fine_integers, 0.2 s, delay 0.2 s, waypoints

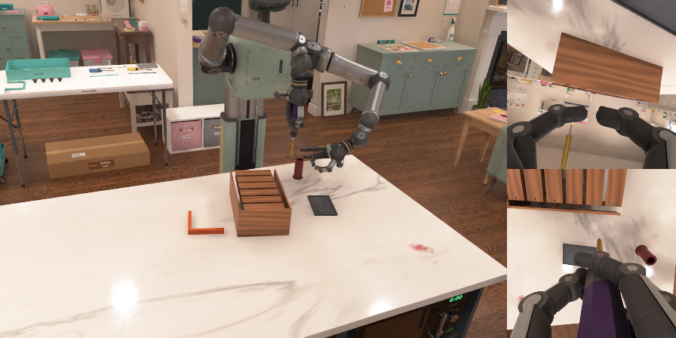R 465 -17 1106, 5 0 -100, -99 11 -5, 23, tips 0 -10 144, 23 -9 141, 0 30 146, -23 -8 141. L 476 83 906, -2 -88 -47, 99 4 -12, 8, tips 0 14 129, 23 -102 129, 0 -12 131, -23 -103 129. Base. Camera 1865 -815 1729, -81 36 -46, 38 92 5
46508,-1726,110637,-20692,23217,-522,2322,0,-1047,14417,2303,-854,14110,0,3045,14631,-2303,-842,14097,47605,8319,90638,14932,16743,-10185,824,0,1405,12871,2303,-10231,12916,0,-1190,13079,-2303,-10256,12917,0,0,0

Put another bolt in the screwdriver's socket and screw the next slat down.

50538,-9065,107780,-20791,23125,-497,832,0,1445,12926,2303,-880,14086,0,-444,13249,-2303,-824,14076,54513,7287,85339,17783,22585,-5420,822,0,1341,12947,2303,-10252,12898,0,-1161,13074,-2303,-10207,12970,-22,30,7
